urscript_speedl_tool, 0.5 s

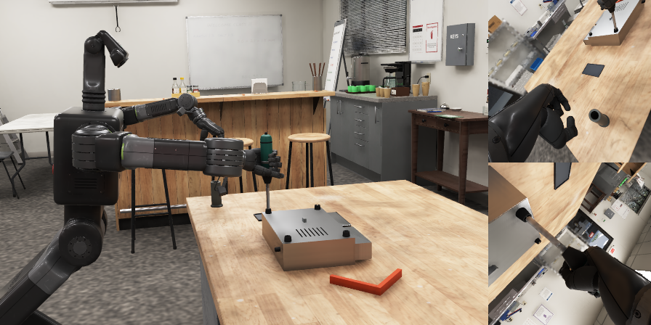R 115 325 1582, 94 9 -33, 31 19 93, 0, tips 37 65 102, 20 34 73, 5 32 73, -9 28 70, -21 27 69. L -131 339 2015, 0 100 -1, -95 0 32, 4, tips 17 -33 107, 18 -61 108, 6 -43 74, -10 -40 66, -21 -39 59. Base. Camera 1303, -1 19 98, 100 4 0

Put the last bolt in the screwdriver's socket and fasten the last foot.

speedl(in_tool([-0.002, 0.000, -0.002, 0.00, 0.00, 0.00]), a=5) # right
rq_move(255) # right
set_thumb([0.000, 0.000, 0.000]) # right
set_index([0.000, 0.000, 0.000]) # right
set_middle([0.000, 0.000, 0.000]) # right
set_ring([0.000, 0.000, 0.000]) # right
set_little([0.000, 0.000, 0.000]) # right
speedl(in_tool([0.000, 0.000, 0.000, 0.00, 0.00, 0.00]), a=5) # left
rq_move(245) # left
set_thumb([0.000, 0.000, 0.000]) # left
set_index([0.000, 0.000, 0.000]) # left
set_middle([0.000, 0.000, 0.000]) # left
set_ring([0.000, 0.000, 0.000]) # left
set_little([0.000, 0.000, 0.000]) # left
set_base([0.000, 0.000, 0.000])
